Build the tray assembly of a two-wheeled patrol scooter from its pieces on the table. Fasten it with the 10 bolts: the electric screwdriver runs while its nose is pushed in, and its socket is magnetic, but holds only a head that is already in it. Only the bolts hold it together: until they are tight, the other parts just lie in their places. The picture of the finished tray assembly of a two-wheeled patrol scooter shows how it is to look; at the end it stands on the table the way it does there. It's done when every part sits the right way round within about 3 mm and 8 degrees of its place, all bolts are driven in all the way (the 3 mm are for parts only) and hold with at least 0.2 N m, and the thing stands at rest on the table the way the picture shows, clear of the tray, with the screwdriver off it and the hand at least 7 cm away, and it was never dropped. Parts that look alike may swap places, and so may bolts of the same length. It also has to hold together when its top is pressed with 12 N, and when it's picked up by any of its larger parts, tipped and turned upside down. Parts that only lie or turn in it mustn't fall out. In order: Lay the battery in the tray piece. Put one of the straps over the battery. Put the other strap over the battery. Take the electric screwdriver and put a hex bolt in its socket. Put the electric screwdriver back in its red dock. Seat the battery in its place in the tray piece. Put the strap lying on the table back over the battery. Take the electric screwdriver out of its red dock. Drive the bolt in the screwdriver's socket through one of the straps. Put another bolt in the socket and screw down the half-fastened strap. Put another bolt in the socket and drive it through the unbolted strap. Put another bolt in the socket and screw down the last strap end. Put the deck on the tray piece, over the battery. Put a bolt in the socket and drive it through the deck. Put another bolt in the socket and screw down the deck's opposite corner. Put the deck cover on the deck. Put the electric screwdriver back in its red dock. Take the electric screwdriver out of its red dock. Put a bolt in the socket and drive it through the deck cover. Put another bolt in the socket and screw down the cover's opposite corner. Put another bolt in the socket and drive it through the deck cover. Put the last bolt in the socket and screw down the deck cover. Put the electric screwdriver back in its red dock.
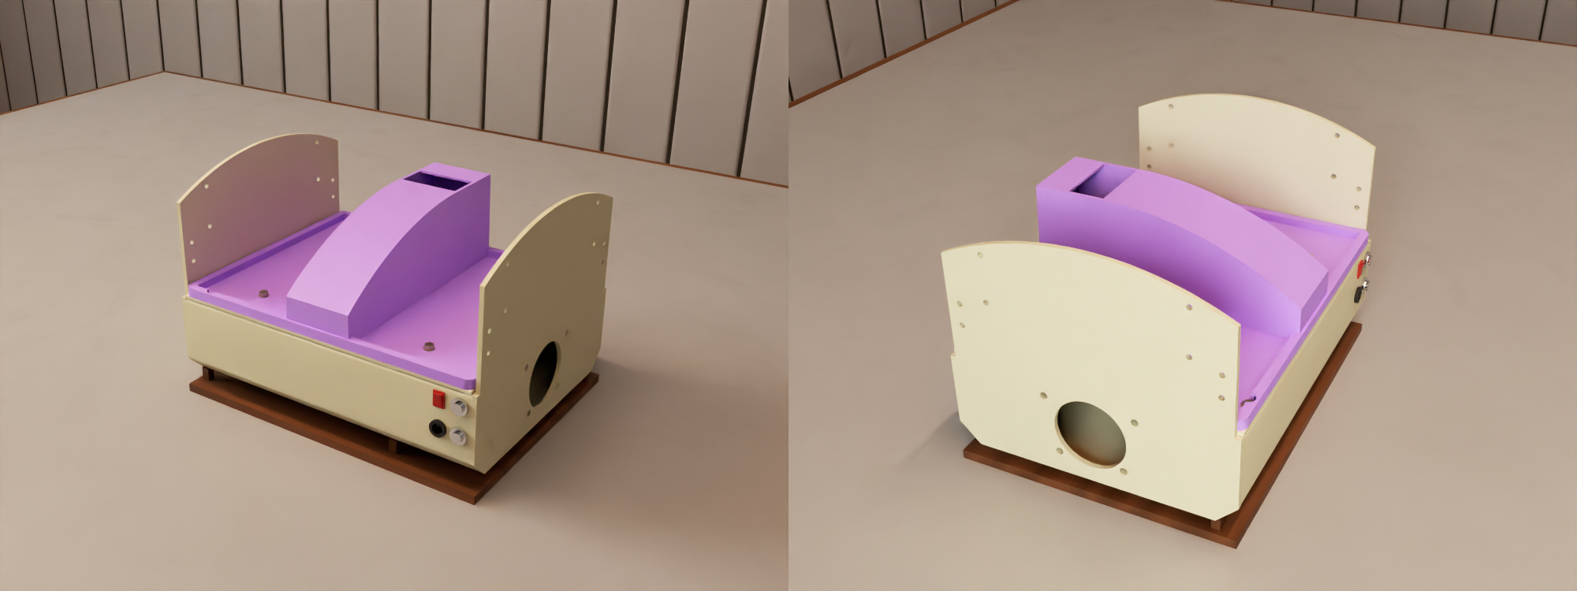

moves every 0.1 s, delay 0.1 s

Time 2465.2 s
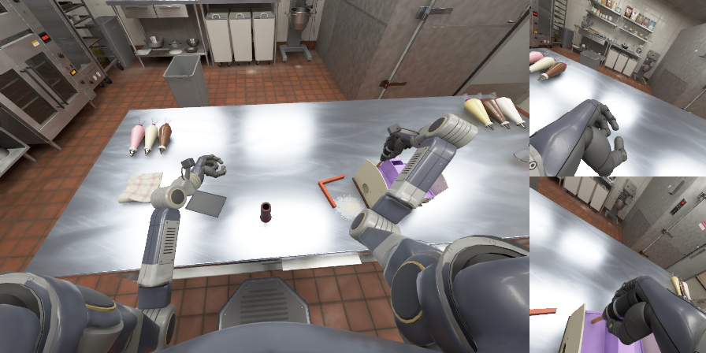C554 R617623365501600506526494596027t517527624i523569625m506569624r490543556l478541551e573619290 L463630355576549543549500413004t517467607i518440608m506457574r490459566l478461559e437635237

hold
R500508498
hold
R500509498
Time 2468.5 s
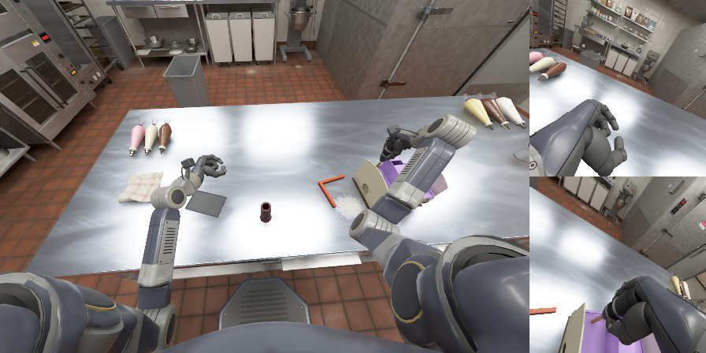C554 R617623365501600505526495596027t518527623i523570625m506568624r490543556l478541551e573619289 L463630355576549543549500413004t517467607i518440608m506457574r490459566l478461559e437635238

hold
Rt500529489
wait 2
Rt500529489
hold
Rt499528490
R499509499t499514496i499492498m500494498
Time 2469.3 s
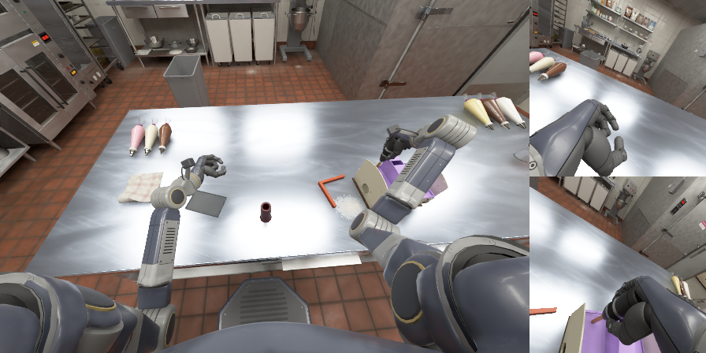C554 R617623365501600505526495596027t517527623i523570625m506568624r490543556l478541551e573619289 L463630355576549543549500413004t517467607i518440608m506457574r490459566l478461559e437635238

Rt501500500i500501500m500499500
Rt501499500i500502500m500501500
Rt501498500i500503500m500503500
Rt500499500
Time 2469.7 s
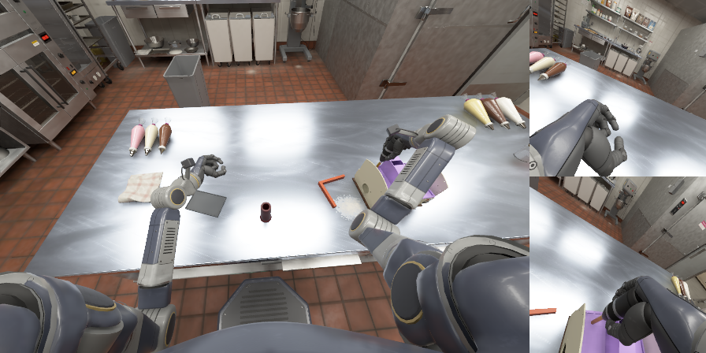C554 R617623365501600506526494596032t517524624i523573625m506570624r490543556l478541551e573619289 L463630355576549543549500413004t517467607i518440608m506457574r490459566l478461559e436635237

hold
Rm500499500
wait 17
R499508497499500503500
R498508497
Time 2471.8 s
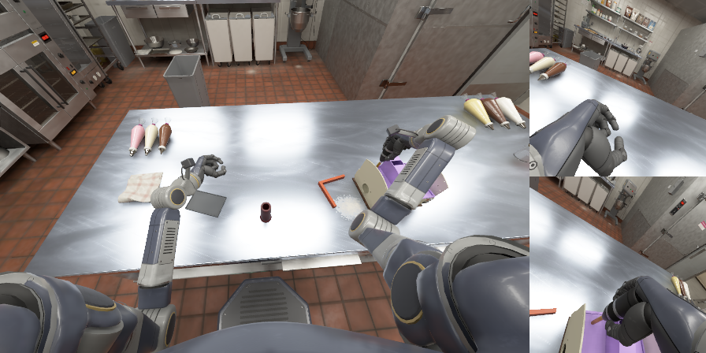C554 R616623365501600506526494596034t517523624i523574625m506570624r490543556l478541551e573620289 L463630355576549543549500413004t517467607i518440608m506457574r490459566l478461559e437635237

R499508498499500502500
Rt498503500i501496500m500502501r500497510l501498509
R499508498
Rt498498501
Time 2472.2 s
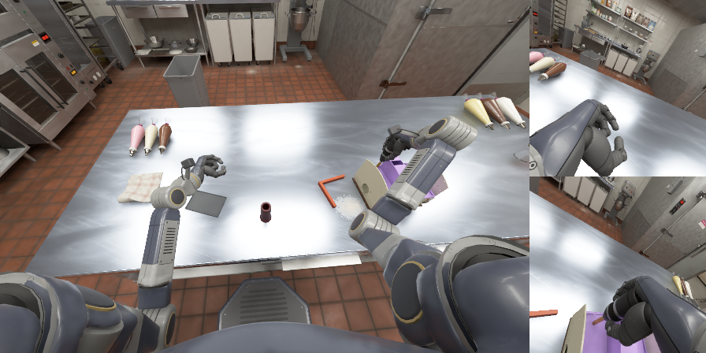C554 R616623365499600507527494596032t517524624i524572625m506572625r490540561l479540556e573620289 L463630355576549543549500413004t517467607i518440608m506457574r490459566l478461559e437635237

Rt499501500i500499500m500499500
Rt501515497i499494499m500493499r500501499l500500498
Rt502527491i498487497m500487496r500500497
Rt503531488i498484496m500486495l500500497
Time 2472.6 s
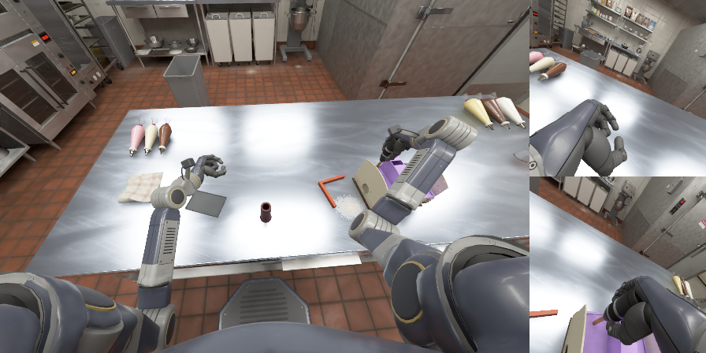C554 R616623365499600507527494596029t516526624i524570625m506570625r490540565l479539559e573620289 L463630355576549543549500413004t517467607i518440608m506456574r490459566l478461559e437635237

Rr500500497l501500497
Rt503531488i498483495m500485494r500500497
R499507498r500500497l501500498
R499505498r500500497l500500498
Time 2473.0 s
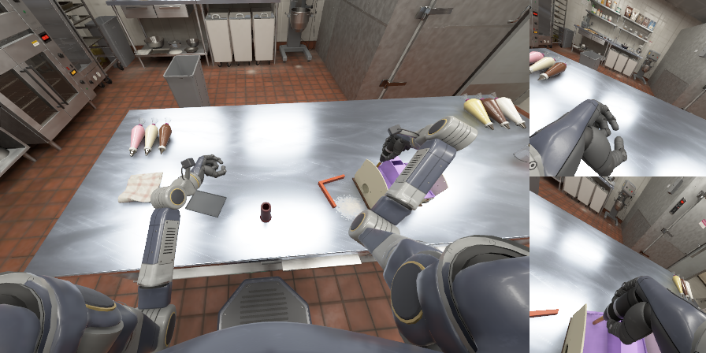C554 R616623365499600507527494596027t516527624i524569625m506569625r490540561l479539555e573620289 L463630355576549543549500413004t517467607i518440608m506457574r490459566l478461559e437635237

R500501499l500500498
R500495499r500501497l500500498
R500491499l500501498
R500489499
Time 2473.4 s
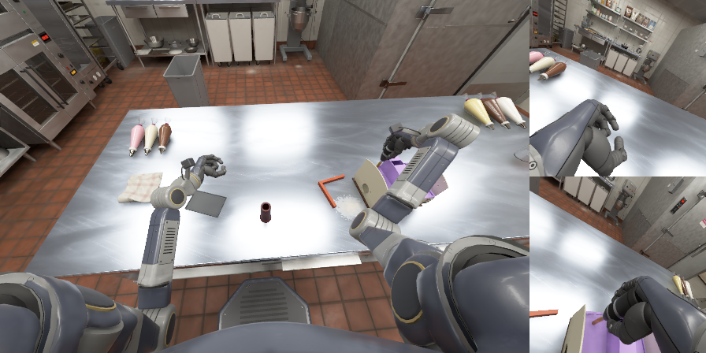C554 R616622365498600505527495596027t516527624i524569625m507569625r490540558l479540553e573618290 L463630355576549543549500413004t517467607i518440608m506457574r490459566l478461559e436635237

R499487498r500501499l500501499
R499492498l500501499
Rr499501499
Rr499501499l500501499
